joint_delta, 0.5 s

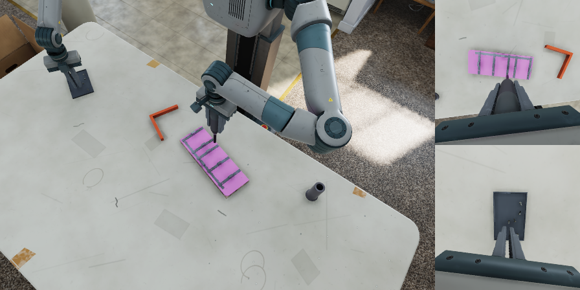R joints 92 59 -126 89 -89 55 154, 576 -483 37, 0 1 -100, -82 57 0, 8. L joints 70 45 -75 132 -100 100 -96, 445 191 186, -1 0 -100, -1 -100 0, 37. Torso joints 745. Base. Camera 890 502 1056, -39 -26 -88, -60 80 3

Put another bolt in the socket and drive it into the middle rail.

R466502525489488501452501 L522469506449515509481463 T505 B500500500
